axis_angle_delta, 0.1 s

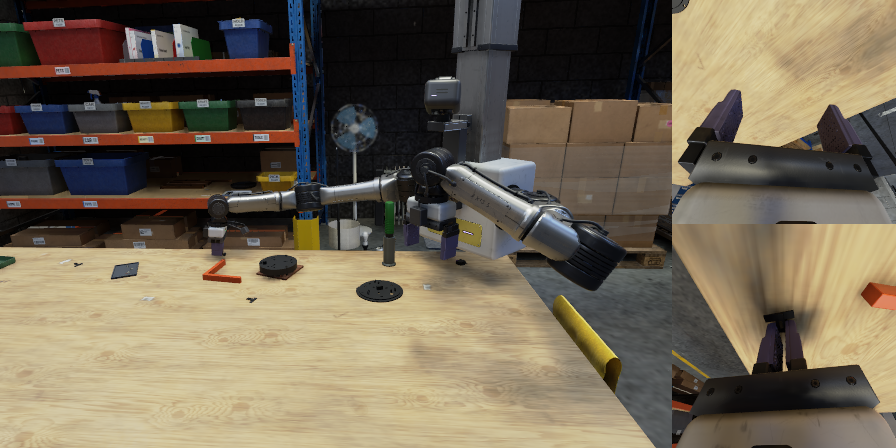R 628 -630 21, 10 -6 -99, 50 86 0, 8. L 448 226 251, 0 0 -100, 0 100 0, 94. Base. Camera 1110 814 583, -55 -78 -31, -81 58 -3

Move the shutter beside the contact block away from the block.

right position: 0.0 0.0 -0.3; gripper: 0.7
